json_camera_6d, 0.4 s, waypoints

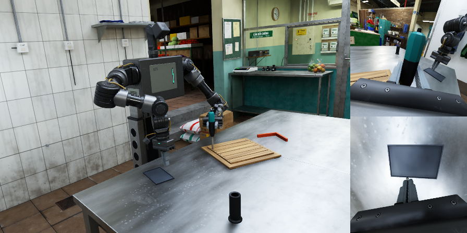R -43 225 1260, 13 98 17, -69 -3 73, 2. L 200 55 1426, -19 25 -95, -98 2 20, 32. Base. Camera 588, -7 -97 -25
{"right": {"position": [-0.043, 0.225, 1.260], "rotation": [-0.715, 0.209, -0.667, -0.687, -0.032, 0.726], "gripper": 0.002}, "left": {"position": [0.200, 0.055, 1.426], "rotation": [-0.072, -0.967, -0.244, -0.979, 0.022, 0.201], "gripper": 0.032}, "base": [0.000, 0.000, 0.000]}

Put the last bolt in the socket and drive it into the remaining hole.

{"right": {"position": [0.016, 0.217, 1.272], "rotation": [-0.364, 0.135, -0.922, -0.886, 0.256, 0.387], "gripper": 0.003}, "left": {"position": [0.200, 0.060, 1.427], "rotation": [-0.071, -0.965, -0.252, -0.980, 0.021, 0.199], "gripper": 0.000}, "base": [0.000, 0.000, 0.001]}
